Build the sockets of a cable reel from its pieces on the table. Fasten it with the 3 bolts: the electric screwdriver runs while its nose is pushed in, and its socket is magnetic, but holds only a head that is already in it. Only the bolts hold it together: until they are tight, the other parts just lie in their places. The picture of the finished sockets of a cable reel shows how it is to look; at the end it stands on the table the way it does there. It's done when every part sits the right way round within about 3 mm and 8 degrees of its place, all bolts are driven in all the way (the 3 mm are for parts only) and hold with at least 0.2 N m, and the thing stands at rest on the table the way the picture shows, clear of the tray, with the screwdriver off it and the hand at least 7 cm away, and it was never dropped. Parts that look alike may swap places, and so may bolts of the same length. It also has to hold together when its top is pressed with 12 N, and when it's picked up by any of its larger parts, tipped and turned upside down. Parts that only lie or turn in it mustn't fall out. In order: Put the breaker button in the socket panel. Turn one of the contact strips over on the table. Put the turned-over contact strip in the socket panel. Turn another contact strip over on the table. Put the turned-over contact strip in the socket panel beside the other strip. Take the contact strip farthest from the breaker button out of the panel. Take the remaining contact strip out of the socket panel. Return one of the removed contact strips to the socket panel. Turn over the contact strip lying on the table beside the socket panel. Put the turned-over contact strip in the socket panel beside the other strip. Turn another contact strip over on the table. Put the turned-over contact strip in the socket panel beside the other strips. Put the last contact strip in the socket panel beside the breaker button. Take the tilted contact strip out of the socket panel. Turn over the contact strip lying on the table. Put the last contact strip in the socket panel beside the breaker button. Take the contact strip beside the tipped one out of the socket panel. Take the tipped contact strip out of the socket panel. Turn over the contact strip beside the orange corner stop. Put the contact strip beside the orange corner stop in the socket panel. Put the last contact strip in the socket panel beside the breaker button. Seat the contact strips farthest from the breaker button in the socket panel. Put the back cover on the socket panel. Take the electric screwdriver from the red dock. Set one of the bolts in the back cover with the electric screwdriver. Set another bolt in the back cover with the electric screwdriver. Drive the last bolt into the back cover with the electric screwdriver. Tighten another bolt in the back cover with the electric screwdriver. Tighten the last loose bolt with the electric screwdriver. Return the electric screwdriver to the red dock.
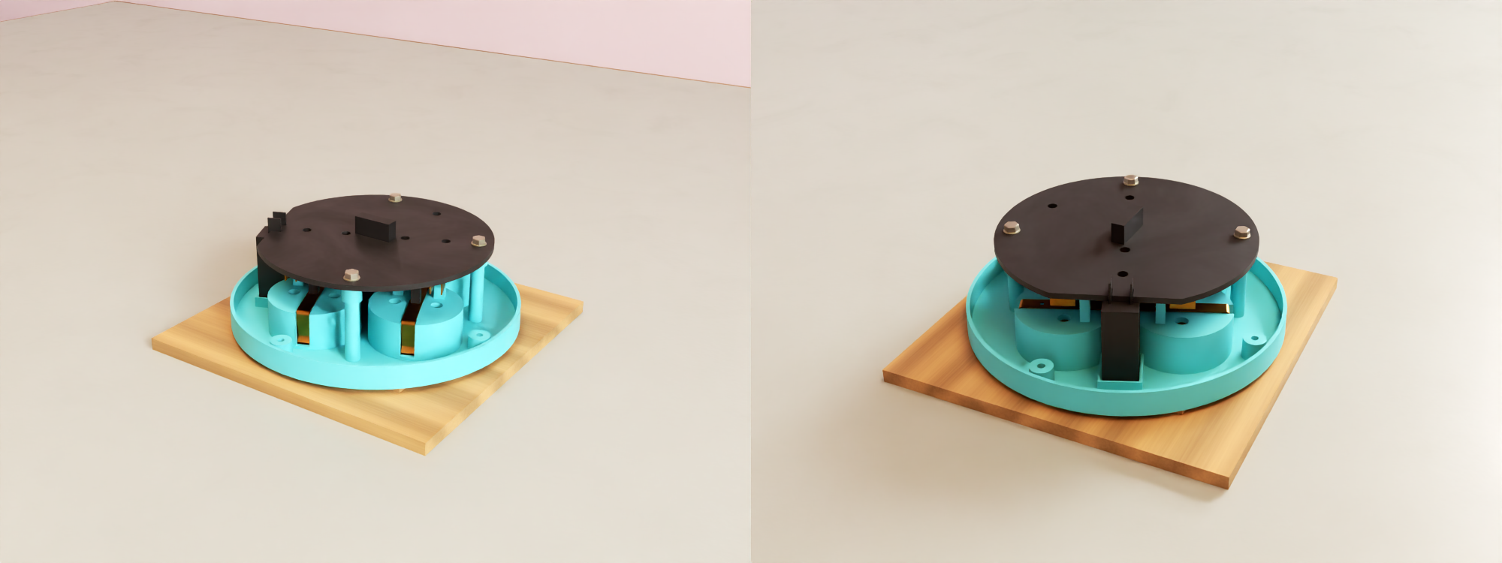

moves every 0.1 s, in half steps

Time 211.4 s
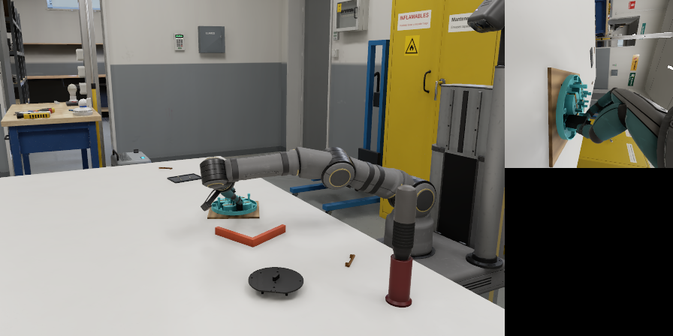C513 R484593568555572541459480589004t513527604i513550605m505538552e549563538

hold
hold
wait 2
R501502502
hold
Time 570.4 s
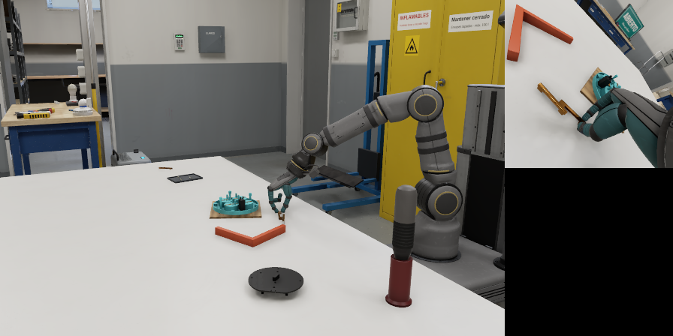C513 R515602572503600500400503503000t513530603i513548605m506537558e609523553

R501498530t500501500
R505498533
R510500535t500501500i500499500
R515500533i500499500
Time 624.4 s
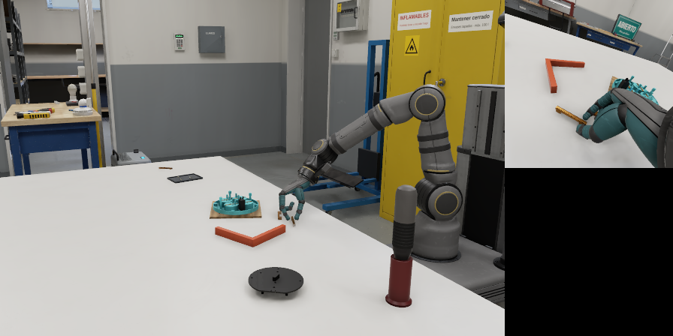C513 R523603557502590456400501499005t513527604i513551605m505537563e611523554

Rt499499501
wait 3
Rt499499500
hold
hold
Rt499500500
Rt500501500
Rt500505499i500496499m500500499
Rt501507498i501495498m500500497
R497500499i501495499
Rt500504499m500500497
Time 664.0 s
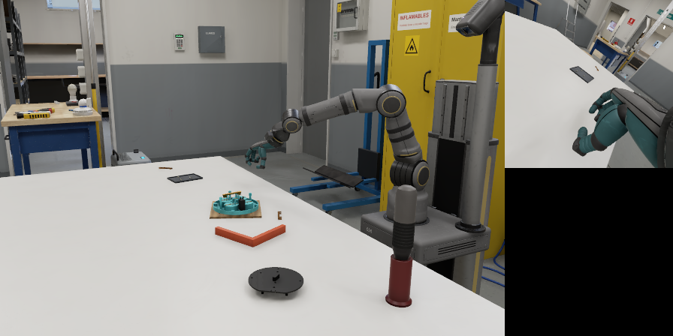C513 R497586634475596487432492573017t514518591i514558592m506536562e604526610

R537504377515456494500t501506500i501497500
R538504376515456494500t500502499i501494498m500500499
R538502376516456496500t500510496i502486493m500500498
R537502377516456496500t502518491i504480488m500500497
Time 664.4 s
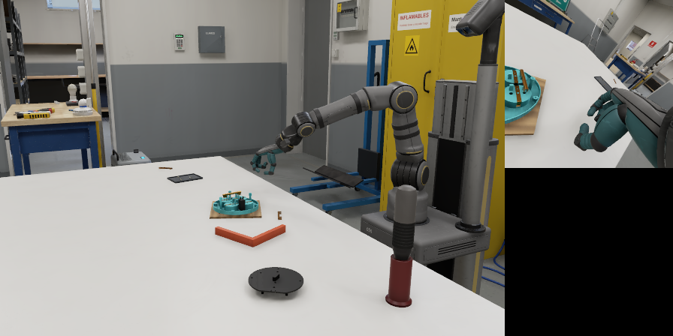C513 R504587614480598490416488553006t514525589i515550589m506536561e612524612

R537500377514458497500t502517492i503485492m500500497
R537498377513456495500t500494504i498511507m500500502
R539496378513456495500m499501503
R537500377515456494500
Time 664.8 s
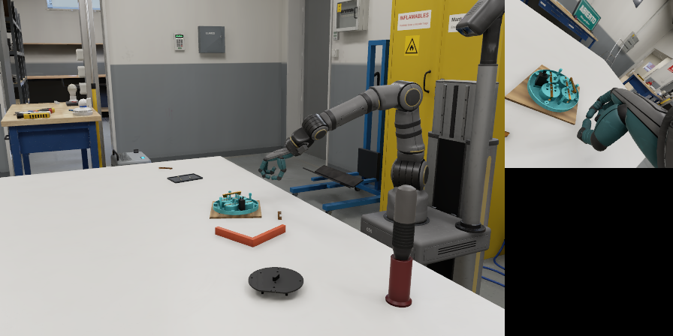C513 R510587593484599494405487529002t515529589i516549590m505536561e615523613

R533506379516458496500
R525522397514462497500m500500501
R519542425510470498500
R511550459506480498500
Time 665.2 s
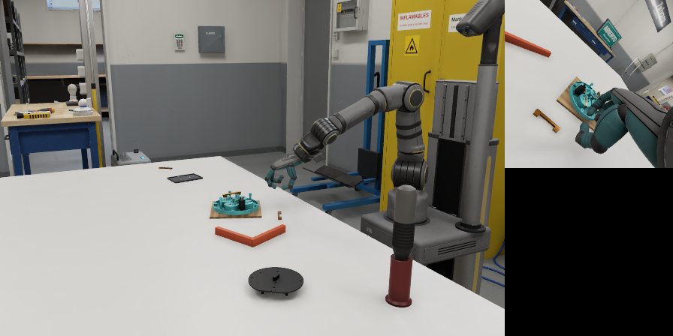C513 R515589575487599499401487506008t515525591i515553592m505537562e615523610

R508548482
R504532494
R502516499500498500500
R500506500
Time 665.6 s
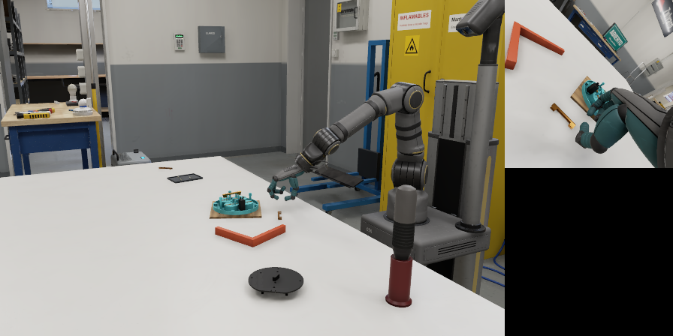C513 R516596573488599500401488502008t515525591i515553592m505537562e614524607

hold
hold
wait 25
R498502501
R496514500
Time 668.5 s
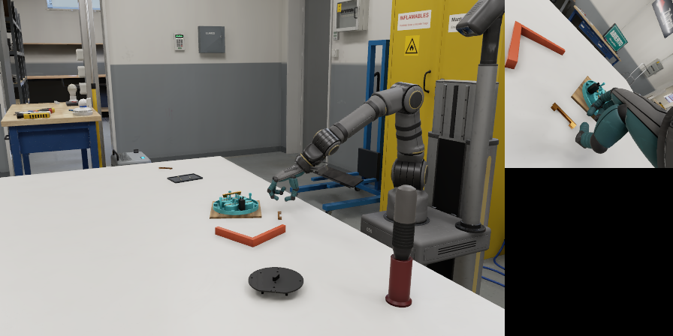C513 R516596573487599500401487501008t515525591i515553592m505537562e614524607

R493526499500502500500
R488540498
R488544496500504500500
R489542500
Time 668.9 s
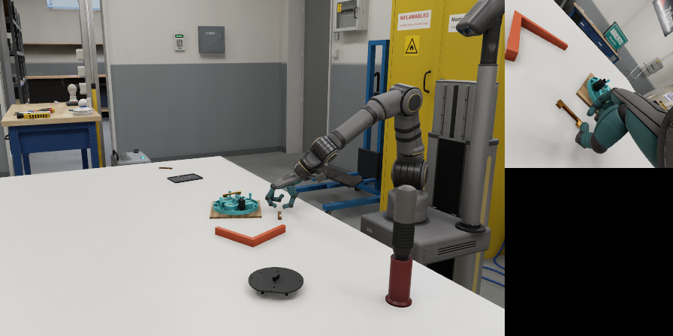C513 R514603572488599501401488503008t515525591i515554592m505537562e612525604

R494532502
R499520503
hold
hold
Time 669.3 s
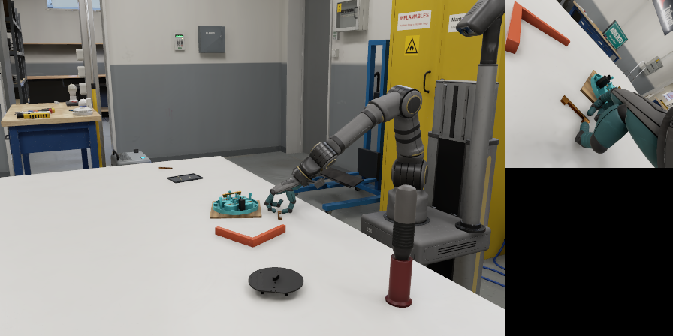C513 R514606573487599501401487503007t515526590i515554592m505537562e611526601

hold
hold
hold
Rt500499500
hold
hold
hold
hold
hold
Rt500498501
hold
hold
hold
Rt500499501
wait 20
R498502501
hold
R496502502
R494502502499502498500
R492502501
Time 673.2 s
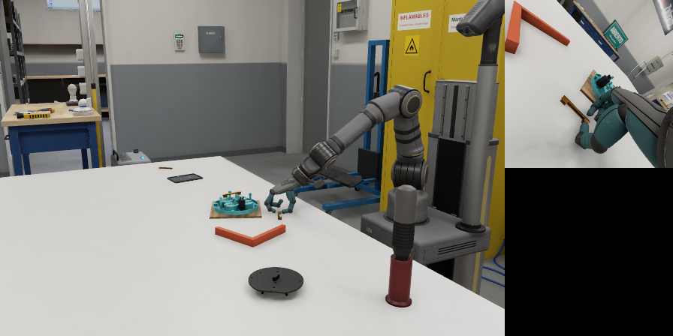C513 R514606573488599500401488503009t515524590i515554592m505537562e610526601

R490502502t500499501
hold
R492500501
R492500501
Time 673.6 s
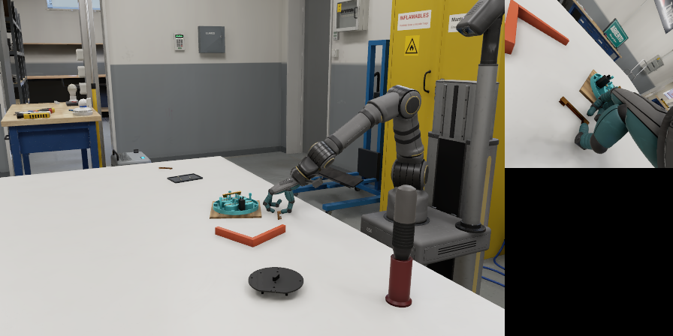C513 R513606573488599500401488504009t515523591i515554592m505537562e610527601

R492498501t500501501
R494496500
R494496500t500501500
R494494500
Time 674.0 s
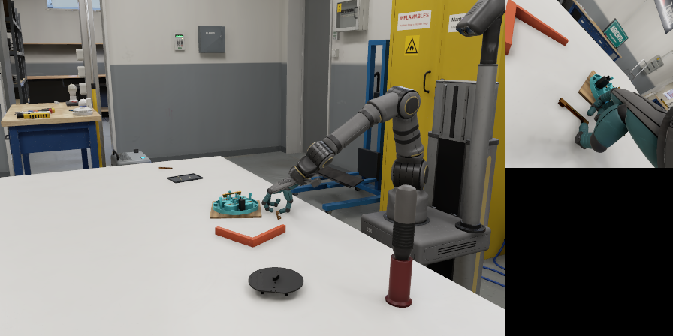C513 R512605573488599500401488504009t515524592i515554592m505537562e609527601

R494494500t500501499
R494492500
R494494500
R494494502
